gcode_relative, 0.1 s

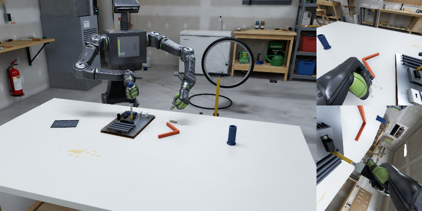R 622 -188 948, 61 -75 -26, 76 64 -7, 0, tips 65 97 77, 21 31 75, 5 28 63, -11 28 59, -27 38 70. L 638 96 857, -17 -61 -77, -98 15 10, 0, tips 21 -44 80, 17 -47 124, 6 -44 74, -10 -40 66, -22 -38 60. Base. Camera 2036 -600 1476, -86 37 -36, 39 92 0

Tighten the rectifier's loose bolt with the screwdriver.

T1 G91 G1 X-0.4 Y-0.2 Z-0.3 A0.0 B0.0 C0.0 S0.5
